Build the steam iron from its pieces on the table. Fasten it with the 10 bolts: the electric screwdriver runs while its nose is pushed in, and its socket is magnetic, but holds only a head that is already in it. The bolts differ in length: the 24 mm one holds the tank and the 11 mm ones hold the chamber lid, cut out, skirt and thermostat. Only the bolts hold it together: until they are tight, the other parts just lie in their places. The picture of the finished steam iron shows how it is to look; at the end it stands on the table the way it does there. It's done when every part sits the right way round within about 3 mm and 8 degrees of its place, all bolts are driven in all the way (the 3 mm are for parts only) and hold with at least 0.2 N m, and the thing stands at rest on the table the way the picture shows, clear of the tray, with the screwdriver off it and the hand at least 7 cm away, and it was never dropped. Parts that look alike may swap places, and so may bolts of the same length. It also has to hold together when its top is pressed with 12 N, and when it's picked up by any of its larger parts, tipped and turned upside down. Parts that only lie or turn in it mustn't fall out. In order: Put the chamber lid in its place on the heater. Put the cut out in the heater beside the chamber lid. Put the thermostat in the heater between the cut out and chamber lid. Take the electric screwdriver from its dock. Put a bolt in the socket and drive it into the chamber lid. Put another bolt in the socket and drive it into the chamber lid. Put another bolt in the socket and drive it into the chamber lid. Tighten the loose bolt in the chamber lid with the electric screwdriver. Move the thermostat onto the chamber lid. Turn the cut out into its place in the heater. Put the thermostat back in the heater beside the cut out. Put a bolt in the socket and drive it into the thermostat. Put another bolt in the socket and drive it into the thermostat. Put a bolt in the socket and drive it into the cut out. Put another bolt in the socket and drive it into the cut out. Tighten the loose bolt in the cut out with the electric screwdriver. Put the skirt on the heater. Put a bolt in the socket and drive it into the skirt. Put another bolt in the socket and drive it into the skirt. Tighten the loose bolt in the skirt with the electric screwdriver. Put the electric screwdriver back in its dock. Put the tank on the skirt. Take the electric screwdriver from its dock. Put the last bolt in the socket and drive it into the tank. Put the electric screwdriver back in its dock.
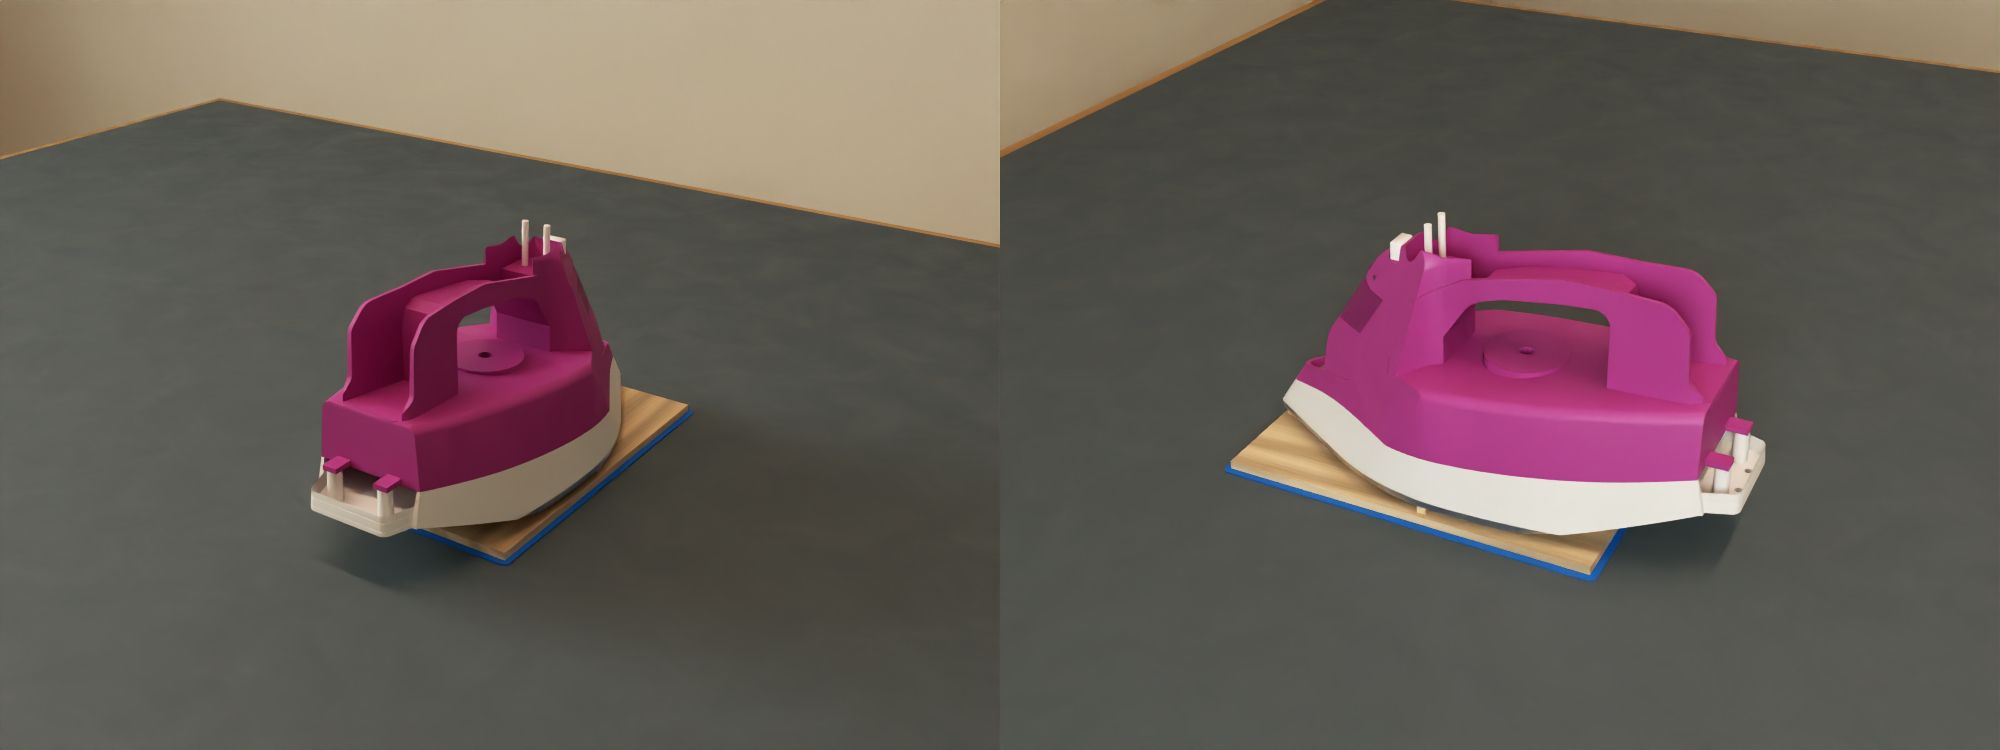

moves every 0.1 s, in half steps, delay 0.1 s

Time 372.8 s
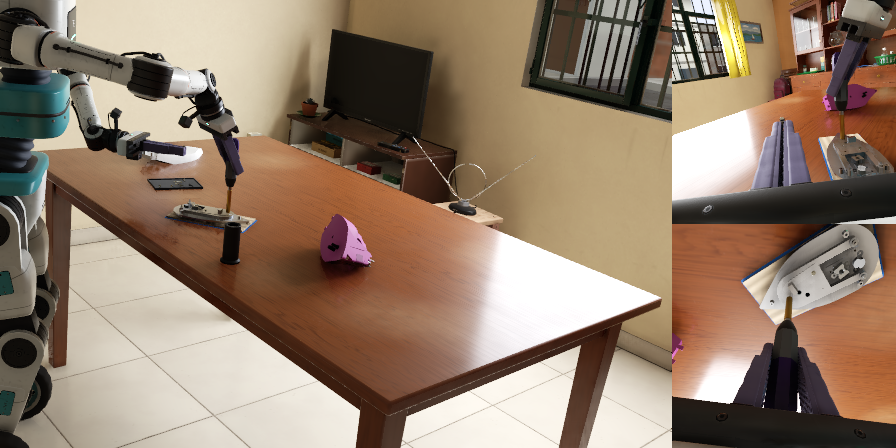C519 R452645765535589530439498579029e411574673 L412647804598500482482500402002e311607870

R503496494
R502500496
R502502496
R502508496
R503512494
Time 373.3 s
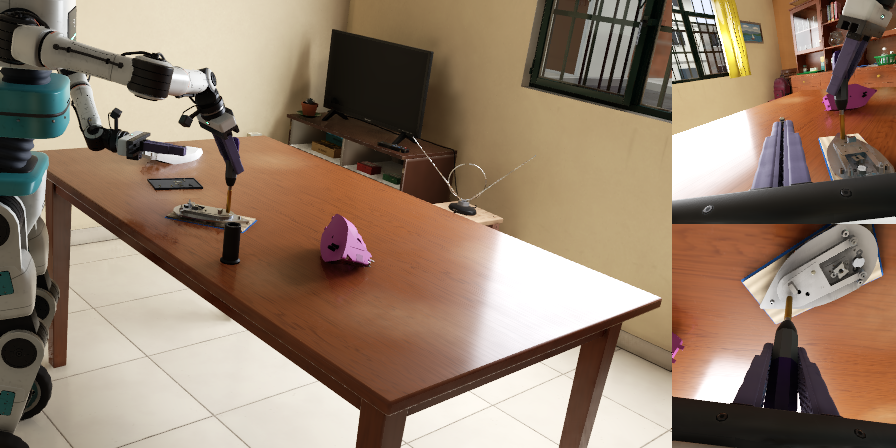C519 R452644765535589530439498579029e411574673 L412647804598500482482500402002e311607870

hold
hold
hold
hold
hold
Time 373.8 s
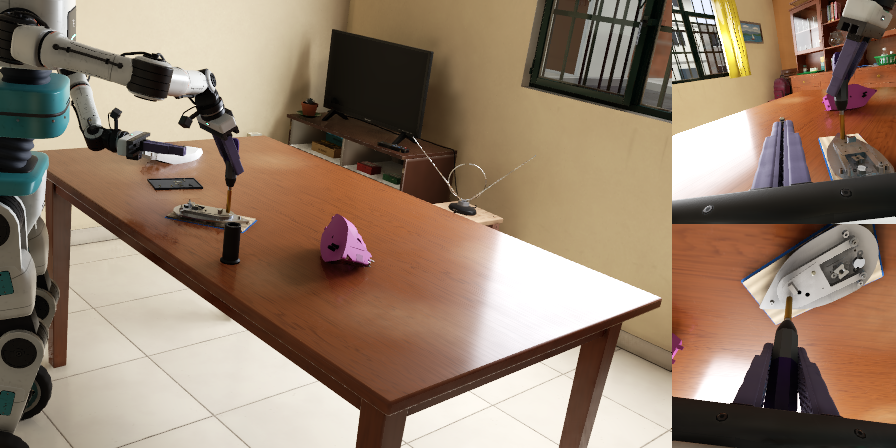C519 R452645765535589530438498579029e411574673 L412647804598500482482500402002e311607870

hold
hold
hold
hold
hold
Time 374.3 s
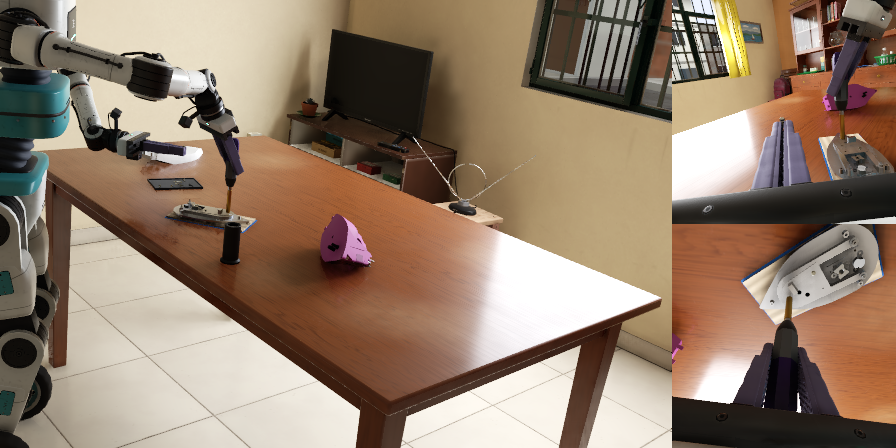C519 R452645765535589530438498579029e411574673 L412647804598500482482500402002e311607870

hold
hold
hold
hold
hold
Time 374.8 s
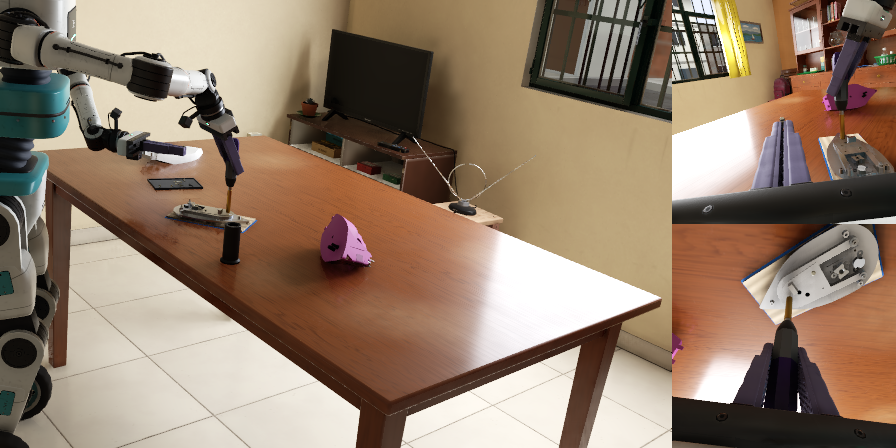C519 R452645765535589530439498579029e411574673 L412647804598500482482500402002e311607870

hold
hold
hold
hold
hold
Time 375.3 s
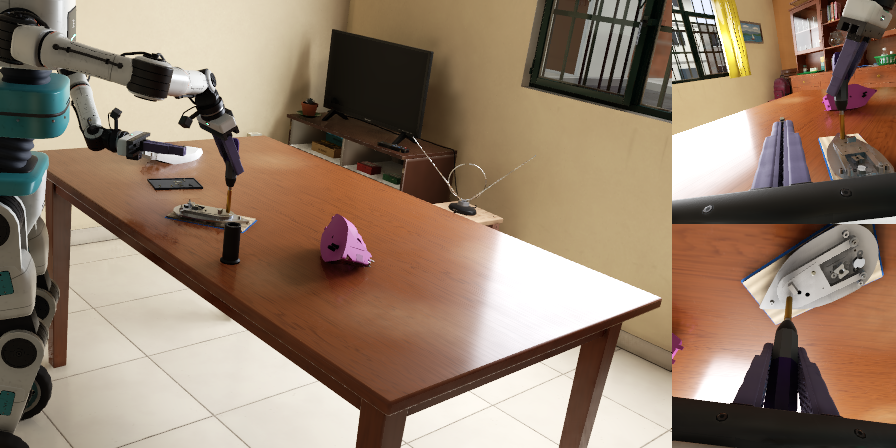C519 R452645765535589530439498579029e411574673 L412647804598500482482500402002e311607870

hold
hold
hold
hold
hold
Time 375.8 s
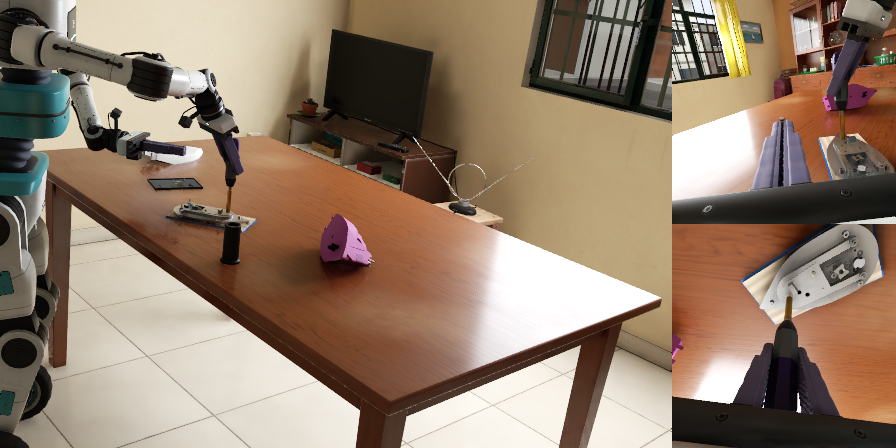C519 R452645765535589530439498579029e411574673 L412647804598500482482500402002e311607870

hold
hold
hold
hold
hold
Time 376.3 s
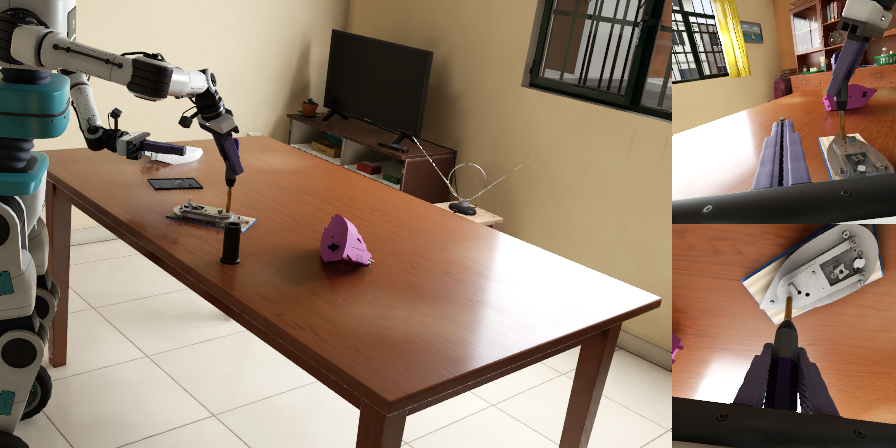C519 R452645765535589530438497579029e411574673 L412647804598500482482500402002e311607870

hold
hold
hold
hold
hold
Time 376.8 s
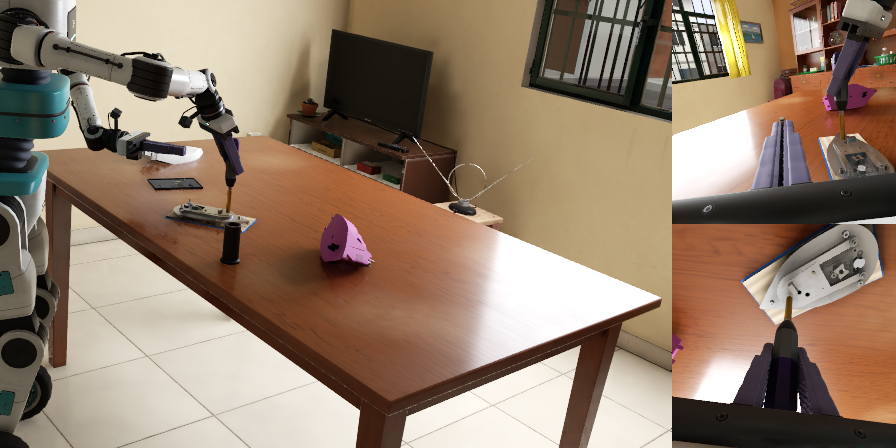C519 R452645765535589530438498579029e411574673 L412647804598500482482500402002e311607870

hold
hold
hold
hold
hold
